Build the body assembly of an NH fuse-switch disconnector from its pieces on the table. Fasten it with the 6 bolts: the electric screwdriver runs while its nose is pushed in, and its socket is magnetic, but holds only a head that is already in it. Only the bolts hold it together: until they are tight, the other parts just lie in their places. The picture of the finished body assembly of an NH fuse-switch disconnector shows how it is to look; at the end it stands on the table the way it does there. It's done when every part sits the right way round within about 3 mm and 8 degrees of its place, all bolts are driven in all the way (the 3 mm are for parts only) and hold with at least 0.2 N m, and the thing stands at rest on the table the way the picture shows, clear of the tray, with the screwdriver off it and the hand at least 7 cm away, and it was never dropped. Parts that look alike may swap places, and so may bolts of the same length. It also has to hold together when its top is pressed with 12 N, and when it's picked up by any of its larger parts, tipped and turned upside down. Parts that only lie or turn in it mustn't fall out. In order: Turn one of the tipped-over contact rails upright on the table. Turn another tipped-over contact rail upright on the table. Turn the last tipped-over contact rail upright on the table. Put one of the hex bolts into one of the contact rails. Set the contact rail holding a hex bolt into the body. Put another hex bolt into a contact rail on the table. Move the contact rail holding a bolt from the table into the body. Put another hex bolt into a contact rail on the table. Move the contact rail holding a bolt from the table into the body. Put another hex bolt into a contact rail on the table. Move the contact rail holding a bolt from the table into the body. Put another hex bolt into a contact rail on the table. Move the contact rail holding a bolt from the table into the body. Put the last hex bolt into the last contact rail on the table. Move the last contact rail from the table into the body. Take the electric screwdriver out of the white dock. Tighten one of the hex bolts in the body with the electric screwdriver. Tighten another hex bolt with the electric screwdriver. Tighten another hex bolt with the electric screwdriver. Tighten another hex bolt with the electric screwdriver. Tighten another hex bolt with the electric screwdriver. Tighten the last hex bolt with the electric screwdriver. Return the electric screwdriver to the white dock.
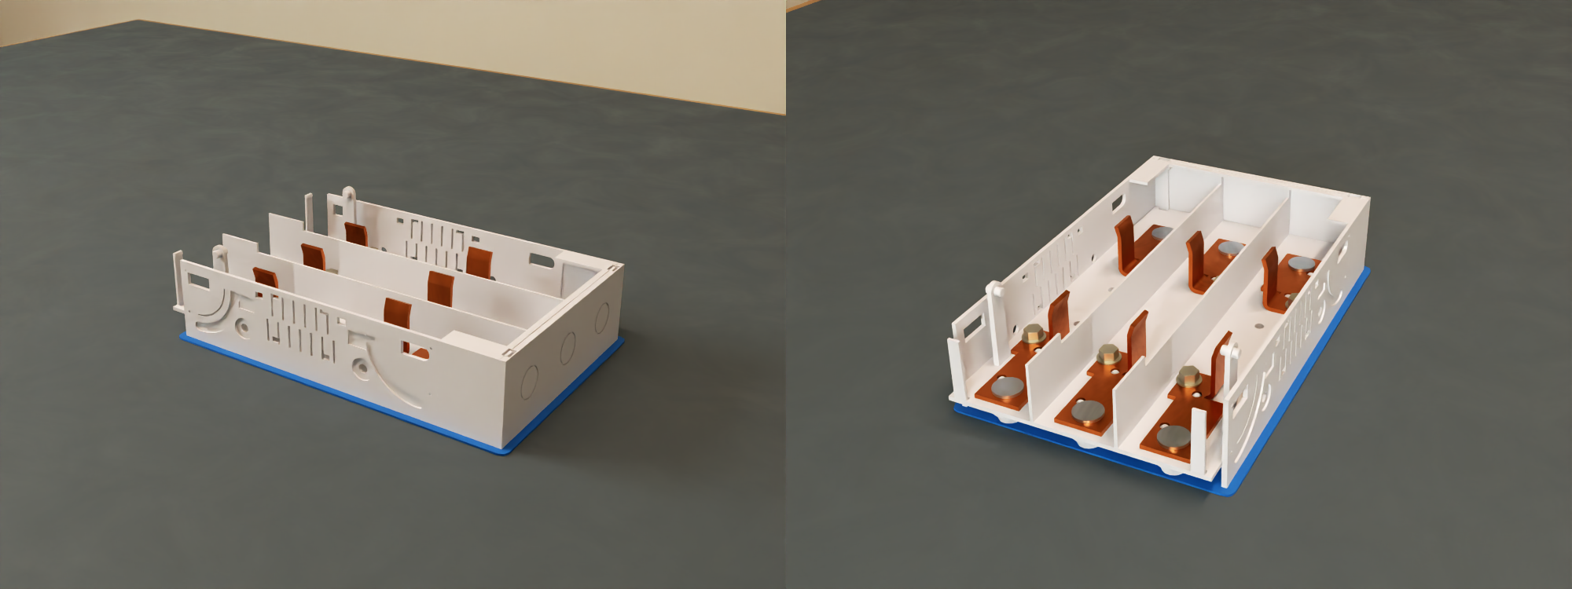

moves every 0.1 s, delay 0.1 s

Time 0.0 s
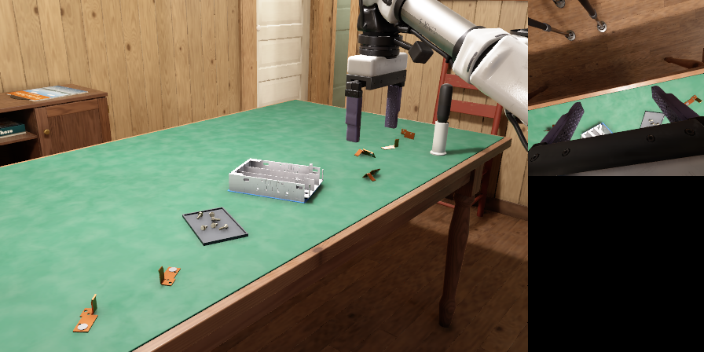C521 R547557451500600501432500427110e589535380

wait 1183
R500501500
hold
R500500500e502495499
R500499500
hold
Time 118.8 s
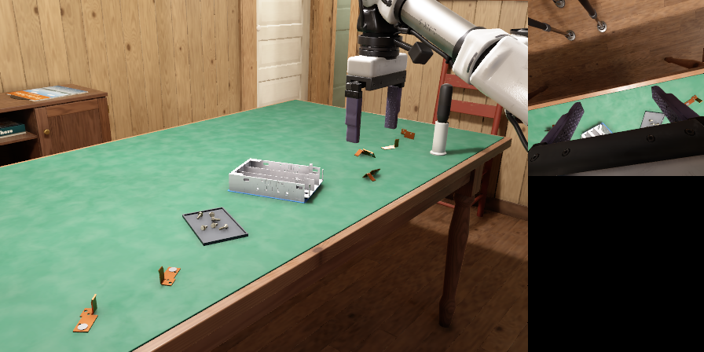C521 R547557451500600501432501427110e589534379

hold
hold
hold
hold
hold
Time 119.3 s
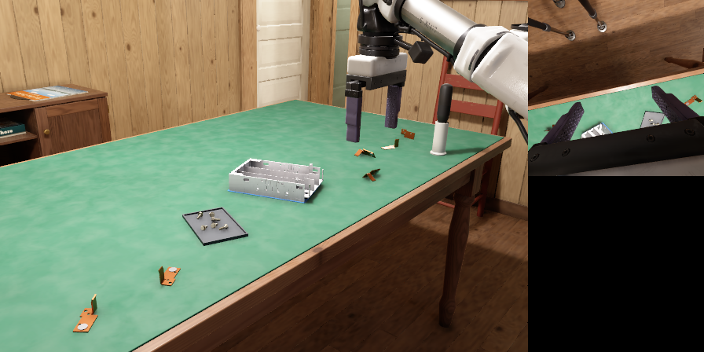C521 R547557451500600501432501427110e589534379

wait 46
B500498500
B501495500
B502492500
B502489500
B502486500
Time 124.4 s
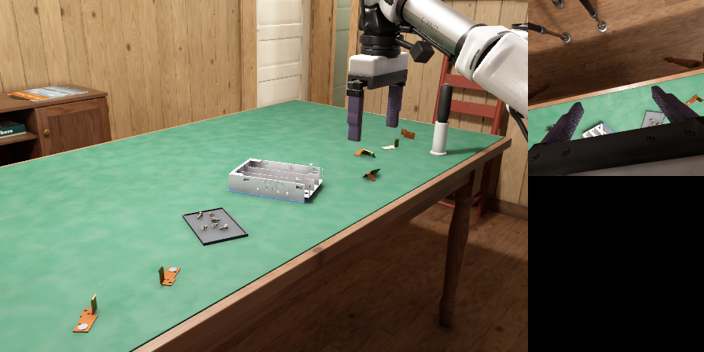C521 R548557453500600501432501427110e590534381

B503484500
B504481500
B504478500
B504475500
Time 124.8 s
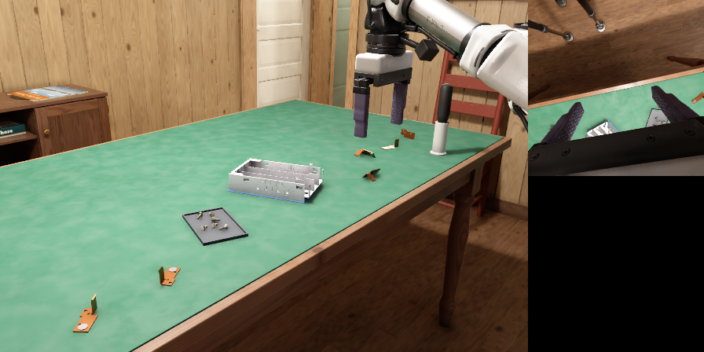C521 R551557458500600501432501427110e594534387

B505472500
B505470500
B506468501
B506466501
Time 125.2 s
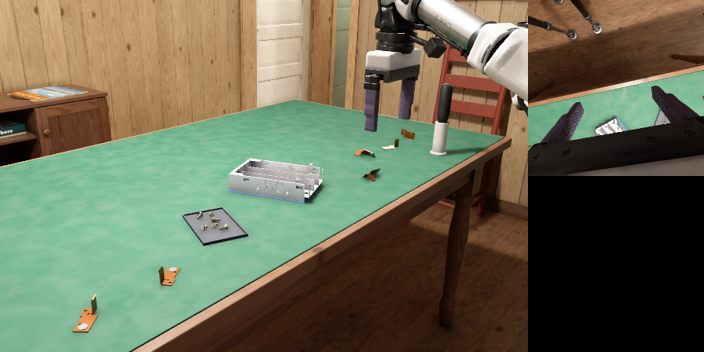C521 R558557468500600501432501427110e601534397

B507463500
B507461500
B507460500
B507459500
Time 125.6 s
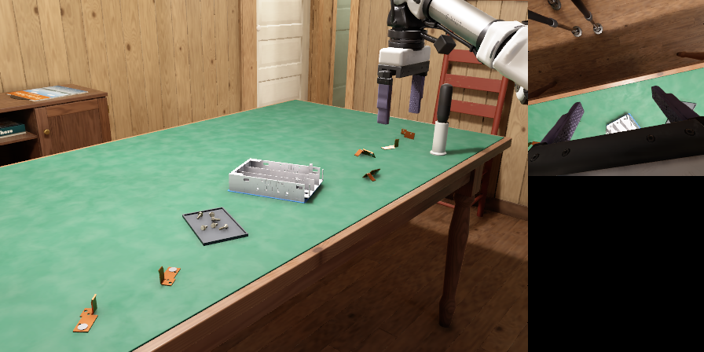C521 R567557482500600501432501427110e610534410

B507458500
B508457500
B508456500
B508455500
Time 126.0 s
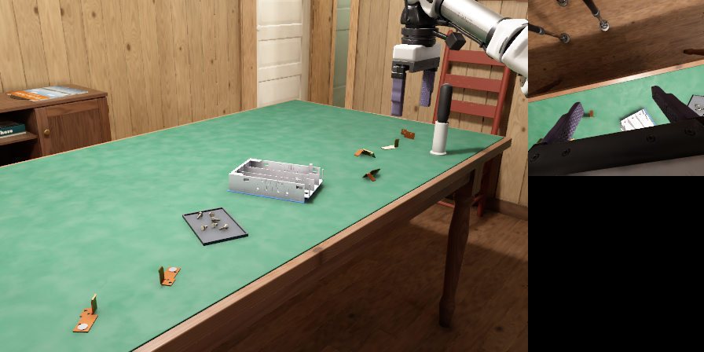C521 R577557497500600501432500427110e620534426

B508454501
B508454501
B508455500
B508455500
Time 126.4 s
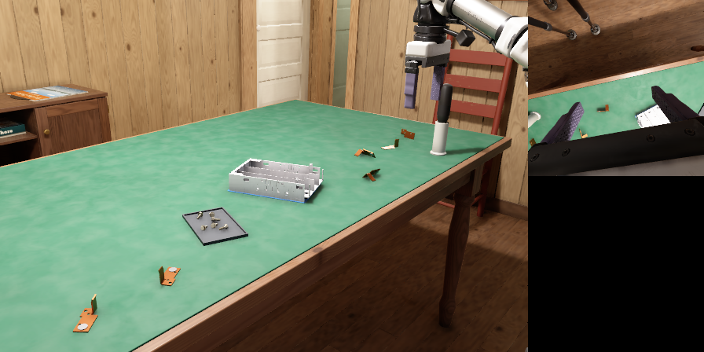C521 R588557514500600501432500427110e631534442

B509455500
B508455500
B508456500
B508458500
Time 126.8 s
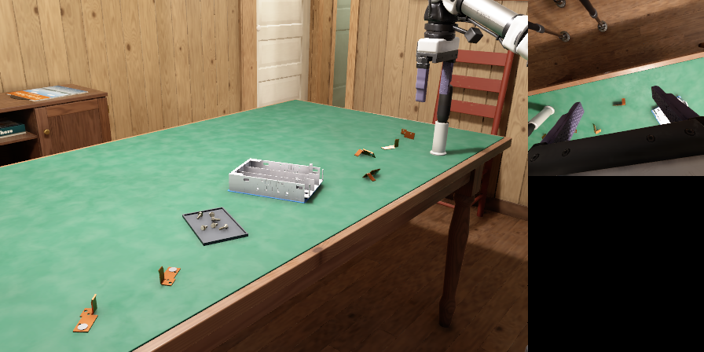C521 R599557531500600501432500427110e641534459

B507459500
B507460500
B507462501
B507464501
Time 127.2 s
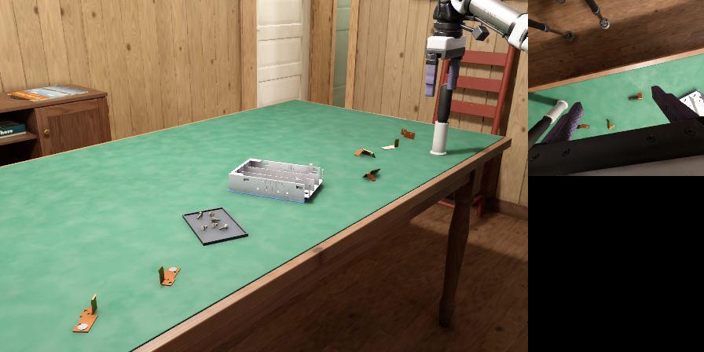C521 R610557548500600501432500427110e654534478

B506465500
B506467500
B505470500
B505472500
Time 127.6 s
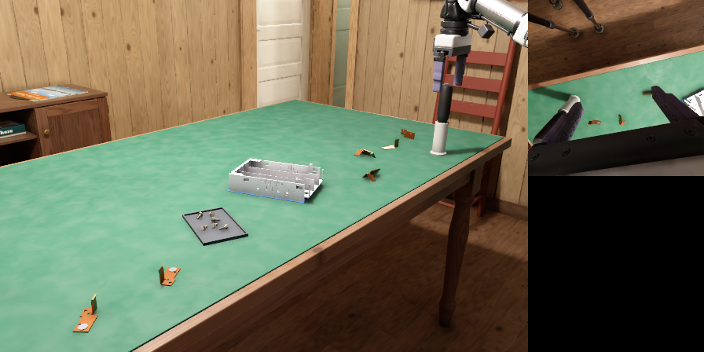C521 R617557559500600501432500427110e660534487

B504475500
B504477500
B504480500
B503483500
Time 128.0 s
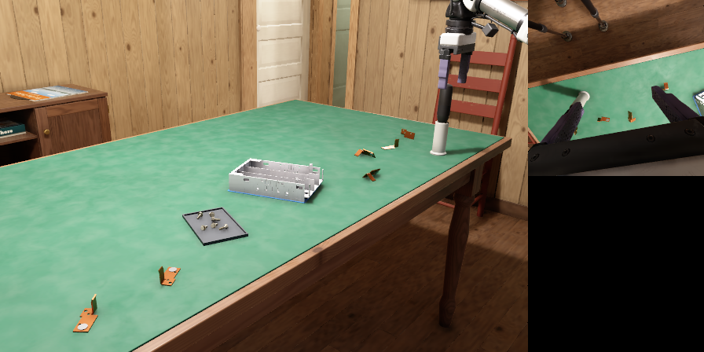C521 R623557568500600501432500427110e666534497

B502486500
B502489500
B502492500
B501495500
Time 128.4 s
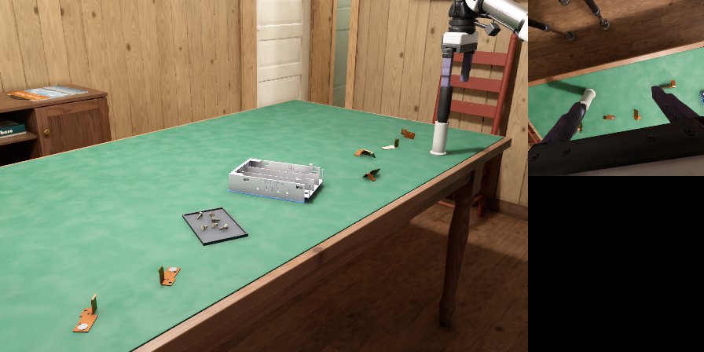C521 R627557574500600501432500427110e670534502

hold
hold
hold
hold
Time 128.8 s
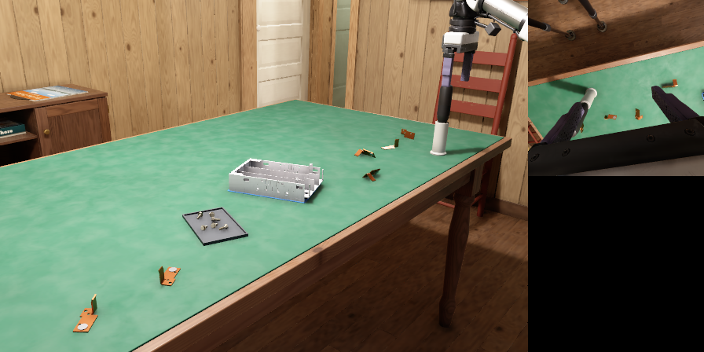C521 R627557575500600501432500427110e670534503

hold
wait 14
R500500500500499500500
R499501499500495500500e499505500
R497503499501490501500
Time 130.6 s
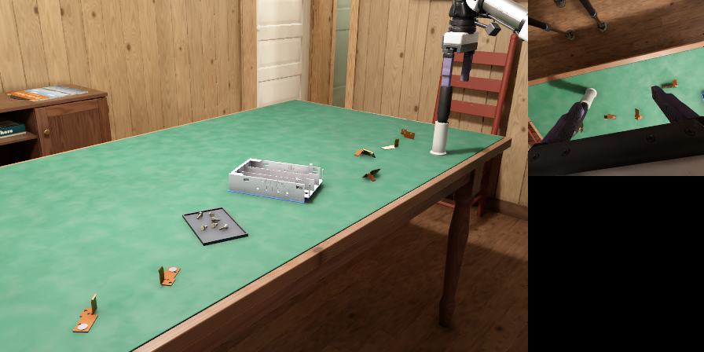C521 R627557575500600501433500426110e670534503

R495505498502483501500e499512500
R493506497502477502496e498516500
R492508497502472502500e498520500
R492509497503470501494e498522501
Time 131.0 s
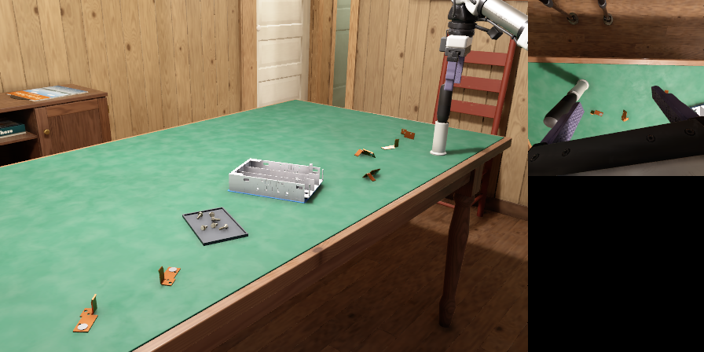C521 R625559574497600503456501410110e670539503

R491508497504469501504e500518500
R491508497503469502500e501517501
R492508497504469501500e500521502
R493508497504469501497e501520502
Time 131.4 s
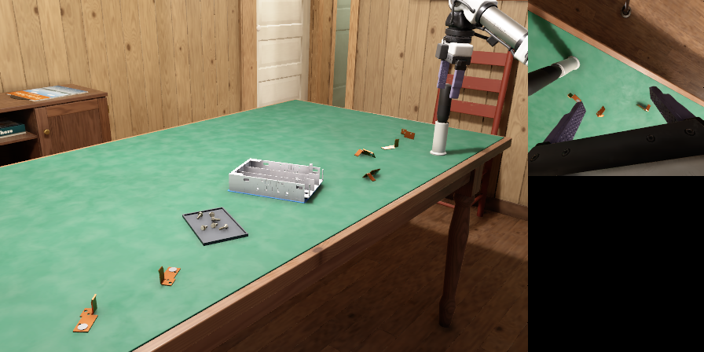C521 R621563572493600506502506400104e670547503

R493510496504469500507e503519501
R492508496505469500505e502519502
R492508496505469500500e501521503
R492508496505469500490e502519503
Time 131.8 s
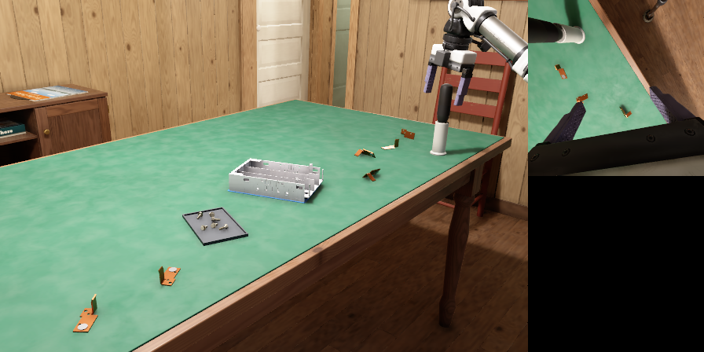C521 R618567570490599509547513413101e670555504

R491507496506469500496e502517503
R492508497506470499494e503517504
R492508497506470499500e502518505
R492508497506469499497
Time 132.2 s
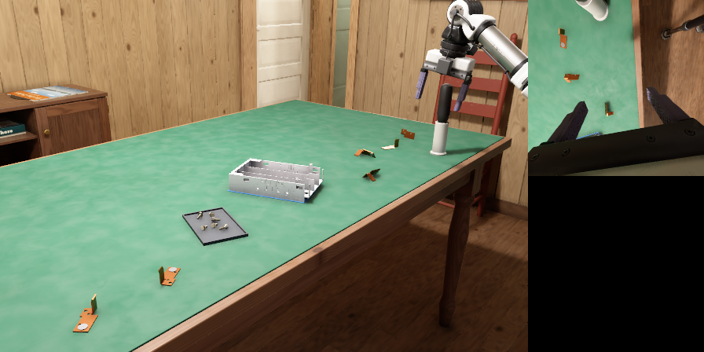C521 R614570569486598512581518444097e671564506

R492509496507469498500e502519505
R492508496507470498495
R492509496507470498500e503519506
R493507496507473499500
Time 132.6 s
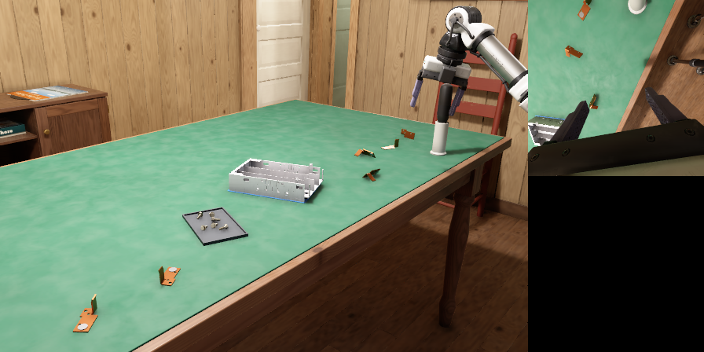C521 R611574567482597515597519488091e672571508

R496504498504484499500
hold
R500500500500500500500
R500500500500501500503
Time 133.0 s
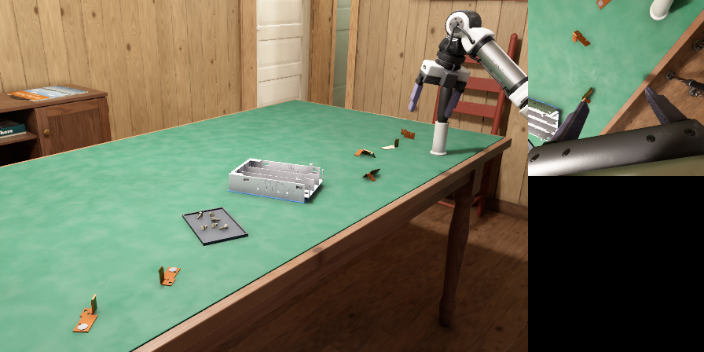C521 R609575566481597516598518509091e673575509

R500500500500500500503
R500500501500500500503
R500500501500500500495
R500500500
hold
R500500500500500500505
hold
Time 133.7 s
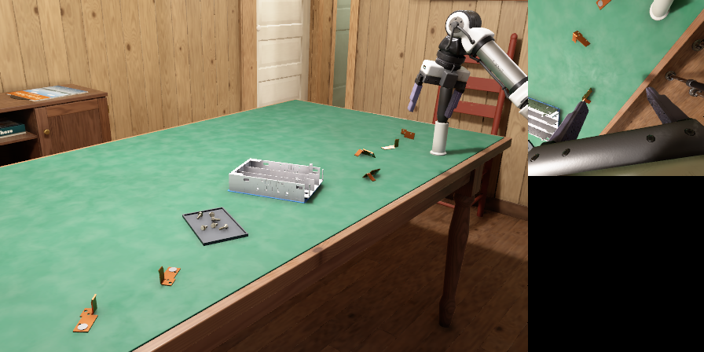C521 R609575567481597516598518509094e673575509

hold
hold
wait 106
R499500500500499500503
R497501500501496500500e498504503
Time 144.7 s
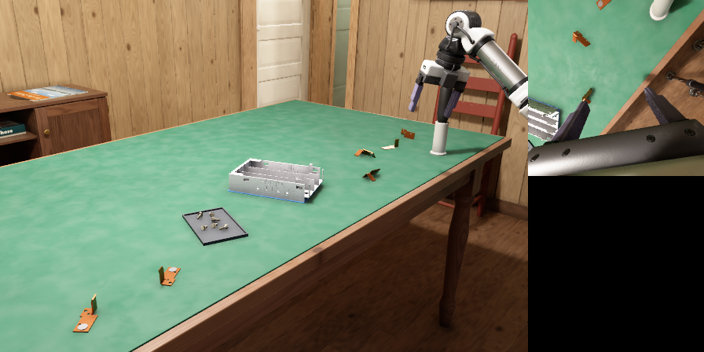C521 R609575567481597516598518509089e673575509

R494503501502491499495
R490504502504483497500e498496499
R486504502506476496488e499488495
R484505503507472496500e500482492
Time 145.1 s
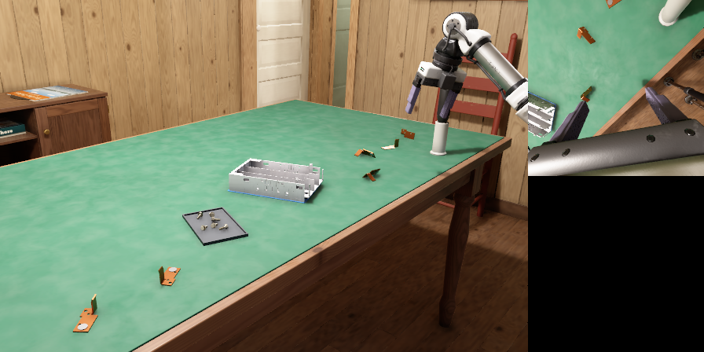C521 R607577567480597517596516523092e672575510

R482506504507470496491e499480492
R481505503507469496500e498481494
R481505503508469495496e499475493
R481505504508469495500e498474493
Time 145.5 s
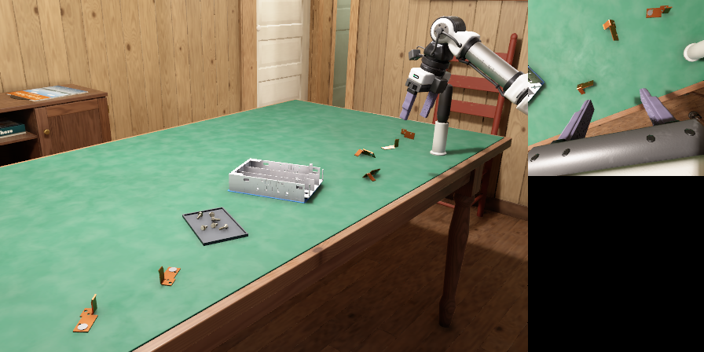C521 R599579569479596517577505563075e671567507

R482504504508468495496e495482497
R482504504508468495500
R482505503508469495496
R483505504508472495500
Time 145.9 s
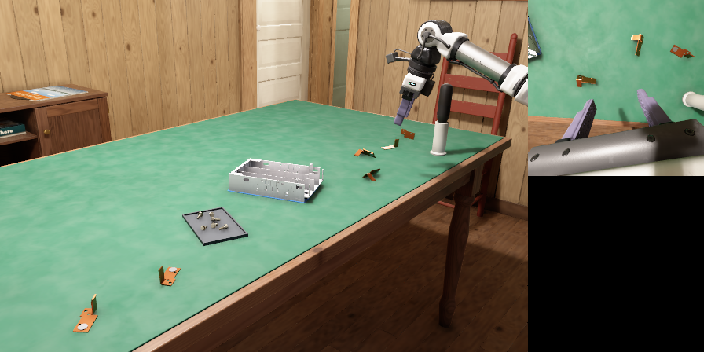C521 R591581570479596519539491591067e668559506

R485505503507475496500
R489504502505482497500
R493502501503489498500
R497501501501495499500
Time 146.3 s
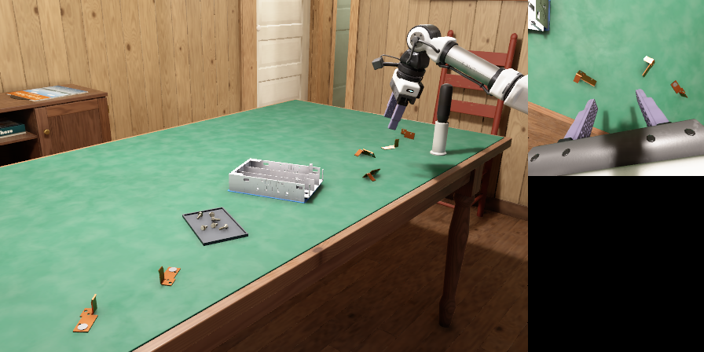C521 R585583572478595521503480598063e665561508

R499500500500498500503
hold
hold
hold
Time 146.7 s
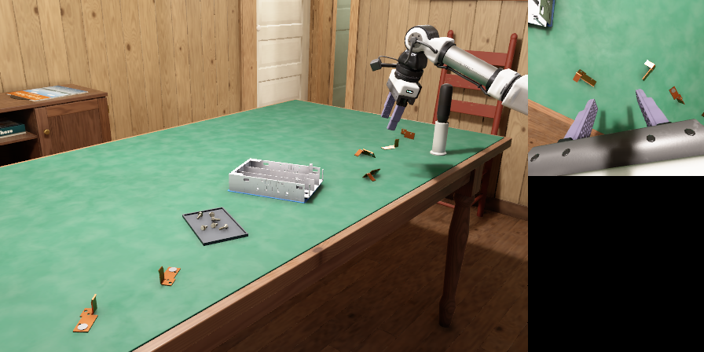C521 R584583572478595520498479598063e664561508

R500500500500501500496
hold
R500500500500500500500
hold
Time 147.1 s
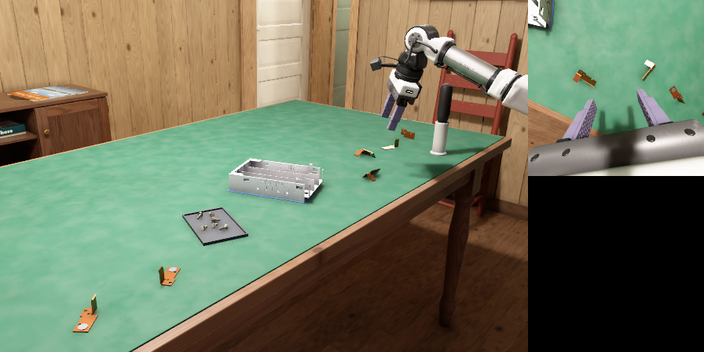C521 R584583572478595521499479598062e664561508

hold
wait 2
Re503489496
Re506472491
Re508462490
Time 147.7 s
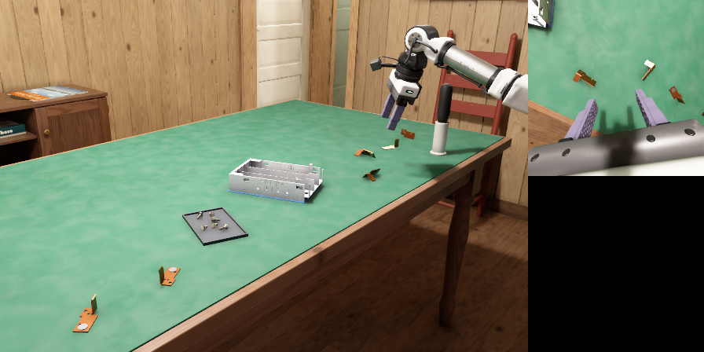C521 R584583572477595521499479598062e664559508

Re508460491
Re507459494
Re506459497
Re506457499
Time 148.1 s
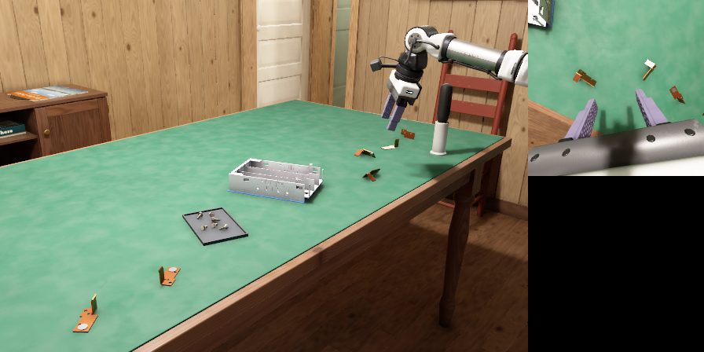C521 R584583572478595520499479598062e667542504

Re506459502
Re505459505
R500500501e505460509
Re504459511
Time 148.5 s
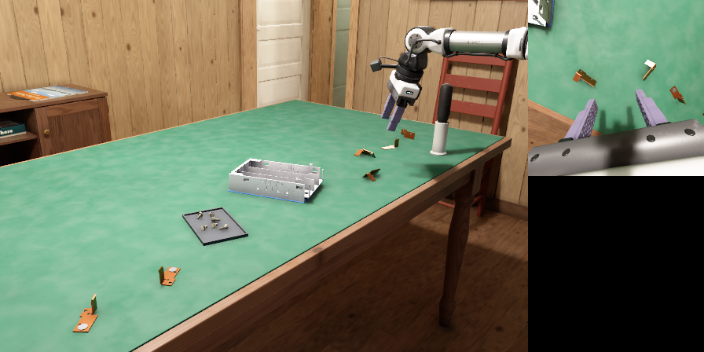C521 R584584572478595520499479598062e669519506

Re503462512
Re502474508
hold
hold
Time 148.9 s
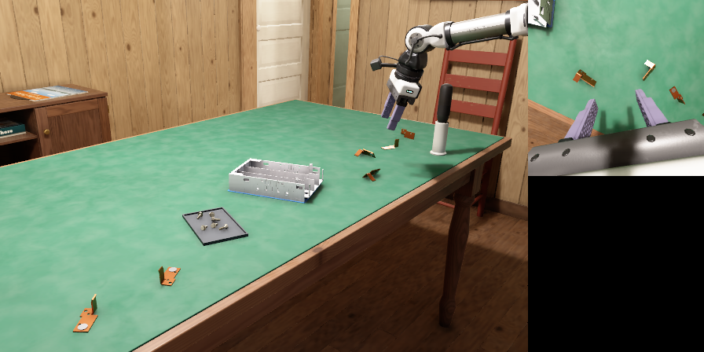C521 R584583572477595520499479598062e670509509

R500500500
hold
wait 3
R500501500
Re498494499
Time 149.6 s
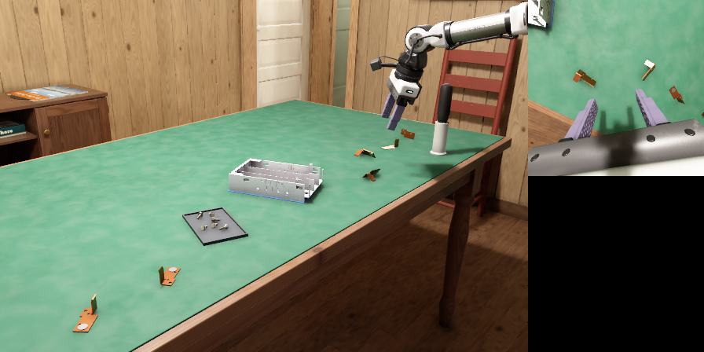C521 R584583572478595520499479598062e670509509

hold
Re496489499
Re496489498
Re495487498
